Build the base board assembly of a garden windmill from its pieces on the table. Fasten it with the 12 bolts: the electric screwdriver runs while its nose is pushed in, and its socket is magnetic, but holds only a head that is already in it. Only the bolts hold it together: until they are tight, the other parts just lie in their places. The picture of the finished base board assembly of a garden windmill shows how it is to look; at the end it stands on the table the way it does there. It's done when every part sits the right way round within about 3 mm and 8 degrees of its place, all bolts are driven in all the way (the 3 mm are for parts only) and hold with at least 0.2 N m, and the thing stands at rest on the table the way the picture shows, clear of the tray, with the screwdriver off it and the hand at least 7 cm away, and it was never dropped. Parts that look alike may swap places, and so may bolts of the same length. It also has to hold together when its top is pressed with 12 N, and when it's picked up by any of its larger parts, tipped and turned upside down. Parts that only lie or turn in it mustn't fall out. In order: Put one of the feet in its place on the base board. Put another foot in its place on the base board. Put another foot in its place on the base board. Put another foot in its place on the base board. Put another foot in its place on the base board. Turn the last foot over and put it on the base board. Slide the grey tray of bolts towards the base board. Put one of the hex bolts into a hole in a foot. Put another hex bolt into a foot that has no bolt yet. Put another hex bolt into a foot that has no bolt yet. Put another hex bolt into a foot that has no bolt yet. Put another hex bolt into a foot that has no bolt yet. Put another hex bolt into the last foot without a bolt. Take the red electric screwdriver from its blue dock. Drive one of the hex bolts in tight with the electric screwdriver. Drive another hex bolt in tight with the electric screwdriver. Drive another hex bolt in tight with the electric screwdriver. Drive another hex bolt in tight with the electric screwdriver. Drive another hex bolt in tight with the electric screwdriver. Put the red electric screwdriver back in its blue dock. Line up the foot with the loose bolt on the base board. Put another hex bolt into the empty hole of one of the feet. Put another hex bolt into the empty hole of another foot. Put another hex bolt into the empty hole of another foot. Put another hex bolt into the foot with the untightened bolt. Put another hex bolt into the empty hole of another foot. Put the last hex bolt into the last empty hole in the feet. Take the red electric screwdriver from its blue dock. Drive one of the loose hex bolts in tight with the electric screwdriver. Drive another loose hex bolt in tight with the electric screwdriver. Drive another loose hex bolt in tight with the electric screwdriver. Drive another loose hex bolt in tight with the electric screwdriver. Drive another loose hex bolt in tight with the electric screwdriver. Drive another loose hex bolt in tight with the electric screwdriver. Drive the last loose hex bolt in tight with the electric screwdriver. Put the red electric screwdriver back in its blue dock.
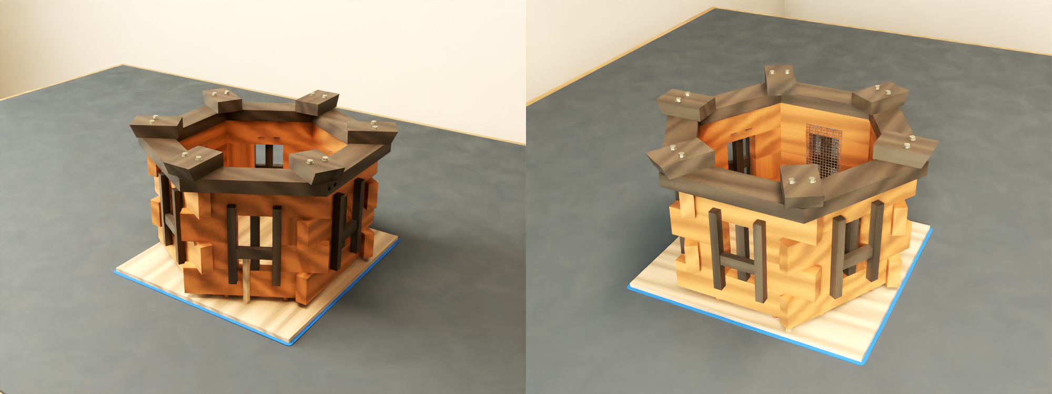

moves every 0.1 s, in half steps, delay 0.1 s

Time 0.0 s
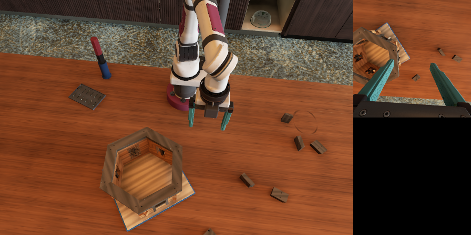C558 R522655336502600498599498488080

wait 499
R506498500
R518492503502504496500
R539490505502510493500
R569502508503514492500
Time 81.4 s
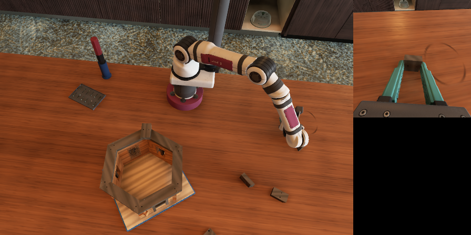C558 R621732390528566570593500463033

R500500500500500500490
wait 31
R500490500
R499474499499500501500
R482460489491504508500
R460454479482508516500
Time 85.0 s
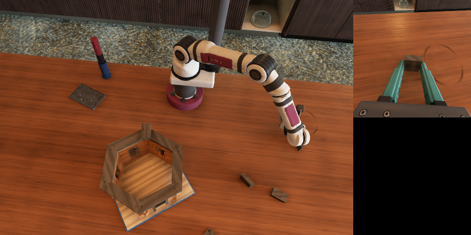C558 R621728390528567569593500463033

R438452469478510520500
R421452463477510523500
R413456459476508524500
R410460459476508524500
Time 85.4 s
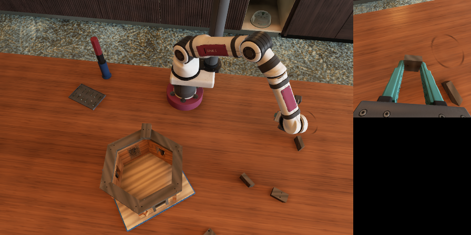C558 R607718383524580555589505454033

R409460458476510524500
R408462456474510525500
R408462456474510525500
R406462458474510525500
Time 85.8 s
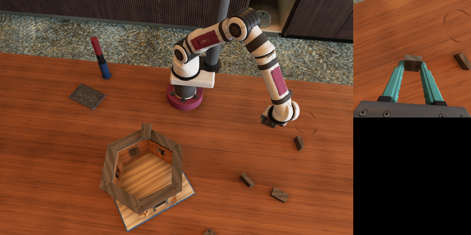C558 R588710374514591538584510446033

R406462458473510527500
R406464458474512528500
R405464456474512528500
R403464457473512527500
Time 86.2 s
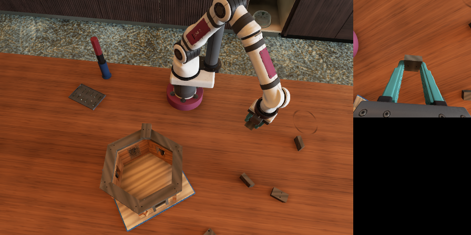C558 R568701365501598520577513437033

R401464457473512527500
R401464457473512527500
R402466456473510527500
R404468455474510525500
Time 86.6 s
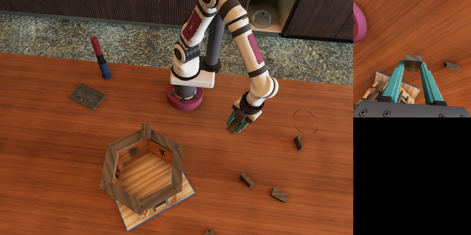C558 R547693356485599502569512428033

R402468453474512525500
R401468454474512525500
R399470456474512525500
R401474457474512525500
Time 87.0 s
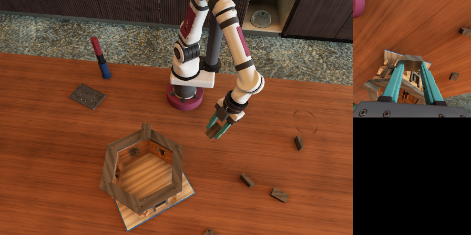C558 R527686347469594487561509421033

R398480457473512524500
R398486457473510524500
R407494462474510525500
R423506467476510524500
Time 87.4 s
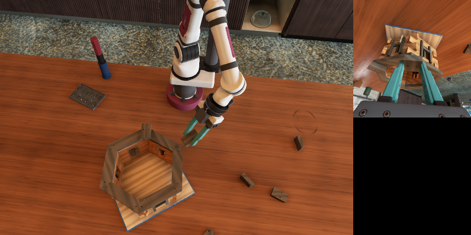C558 R504682338452583473552503415033

R449516479481508517500
R475524490488504511500
R493518495
hold
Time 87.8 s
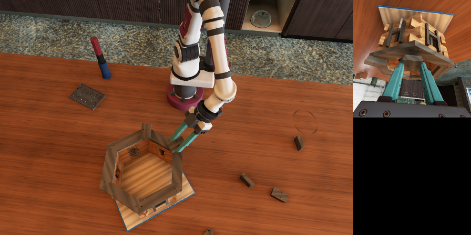C558 R497686335444576468549499413033

R500502500
hold
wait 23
R500506500
R500512500500502500500
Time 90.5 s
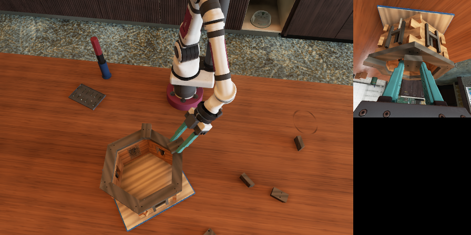C558 R497686335444576467549499413033

R500516500
R501516499
R501514499
R500512500
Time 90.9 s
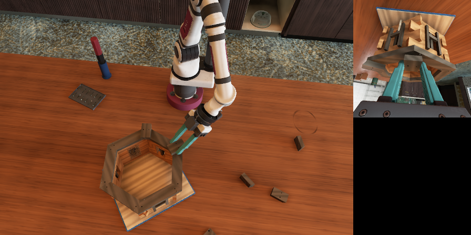C558 R497689335443576468548499412033

R500508500
R500506500500500500519
hold
hold
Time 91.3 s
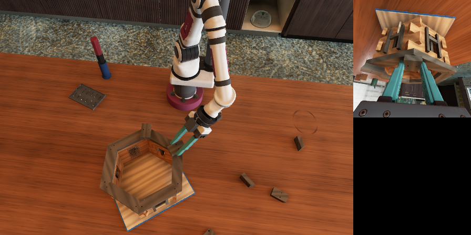C558 R497691335443576468548499412033

hold
hold
hold
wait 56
R503492500
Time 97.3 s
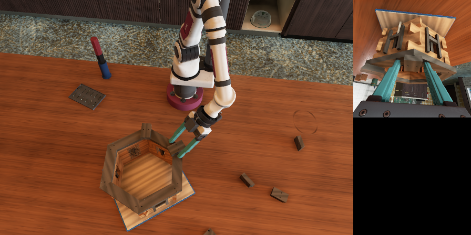C558 R497691335443576468548499412052

R505476503
R517466504
R537466505500498500500
R562478501500496500528
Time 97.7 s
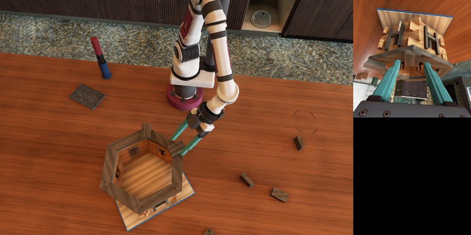C558 R499686336443576468548499413052

R587500498500496500500
R599522495500496500500
R601536493500496500500
R600542489499496499500
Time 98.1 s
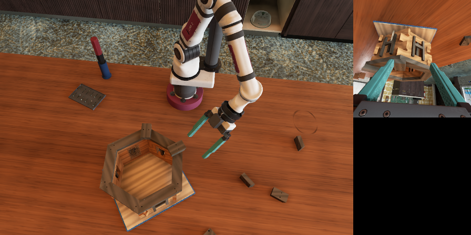C558 R518687335444575466551499414080

R597546486500494497500
R594550486500494497500
R594554486500494497500
R594556486500494497500
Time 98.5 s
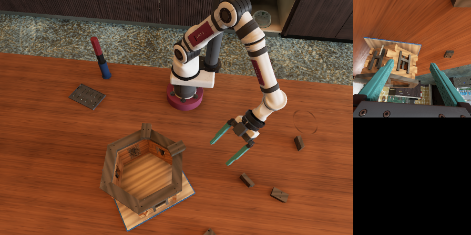C558 R538696333444575464553499415080

R594556486500492497500
R590558484499492499500
R590562481499492499500
R585562481
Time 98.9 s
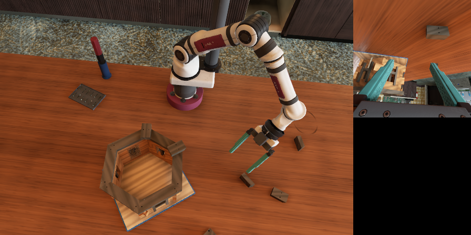C558 R557708330446575462557499418080

R573560480500494497500
R554554479500494497500
R531546481500494497500
R515532487
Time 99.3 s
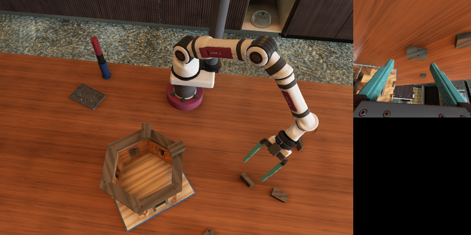C558 R570719326447575461559500419080

hold
R503504497499498499500
hold
hold
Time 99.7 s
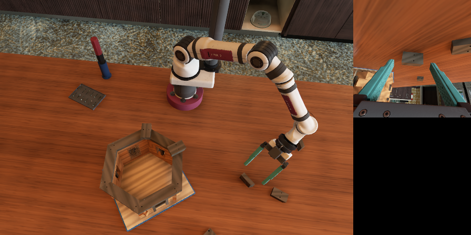C558 R571722324448575460561499420080

hold
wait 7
R495506497
R488518492
R481528485
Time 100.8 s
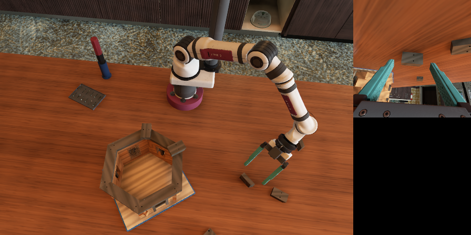C558 R571723324448575459561499421080

R478532482
R480532483
R484524488
R489516491
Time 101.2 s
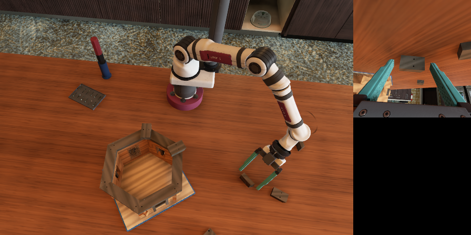C558 R567730320448575460561499420080

R493510495
R497506497
hold
hold
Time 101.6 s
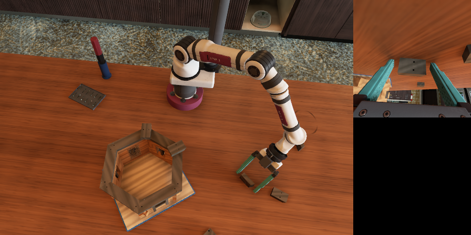C558 R565731319448575459561499420080

R500498500500500500460
R500498500500500500460
R500500500500500500460
R500500500500500500460
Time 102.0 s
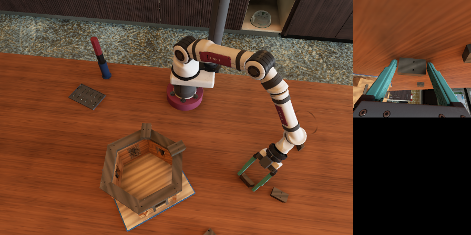C558 R565731319448575459561499420058

R500500500500500500490
R500500500500500500490
R500500500500500500490
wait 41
R500494500499502499500
R500478500499502496500
R493460498498506491500
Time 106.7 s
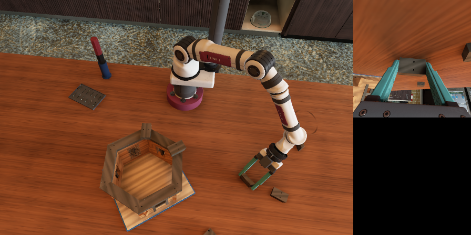C558 R565729319449576459560498420055

R483446493498514483500
R469438490496520474500
R457432488493524471500
R446432487493524471500
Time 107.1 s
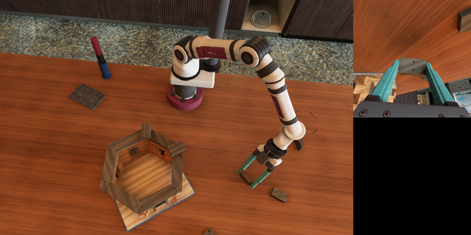C558 R559717318458582462548485414055

R438434488495524473500
R431438489495524470500
R427442490495526470500
R425446491493526471500
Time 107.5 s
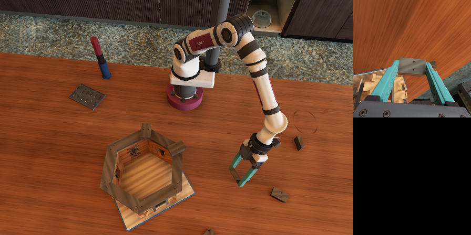C558 R547706316469588465531474409055

R422448494493526471500
R420450494495524473500
R420456494496524471500
R418460495495524470500
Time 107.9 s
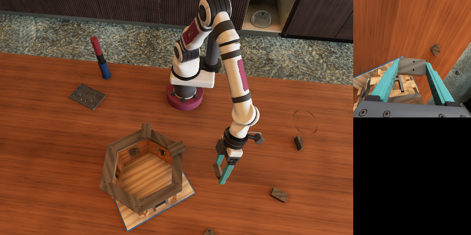C558 R530696315483592465508466406055

R415464498493524471500
R414468496493524471500
R412470498493524471500
R412472498495524473500
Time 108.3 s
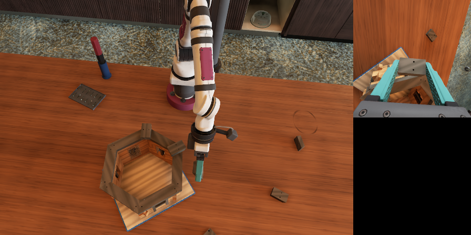C558 R510688315500592461480462410055

R409476497495524473500
R408480496495524470500
R410484495495524470500
R408486493493524471500
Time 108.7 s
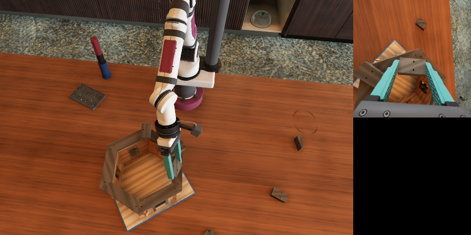C558 R494684315512590457460465415055

R408490493493524471500
R408494490493524471500
R407496489493526471500
R407498486493526471500
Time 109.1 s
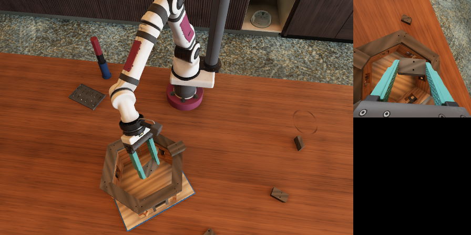C558 R475683314523584450439472426055

R407500483495524470500
R409504479495524470500
R414508475493524471500
R424514474493524471500
